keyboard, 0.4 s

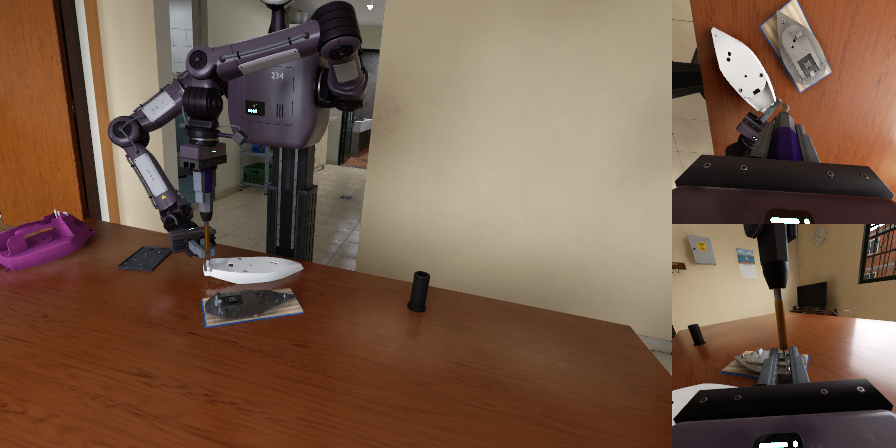R -291 394 860, 62 0 -78, -78 0 -62, 15. L -285 247 852, 0 100 0, -28 0 -96, 29. Base. Camera 493, 3 32 95, 100 -8 0

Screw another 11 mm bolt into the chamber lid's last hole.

R> a18 f5 w22 L> d1 r7 x29
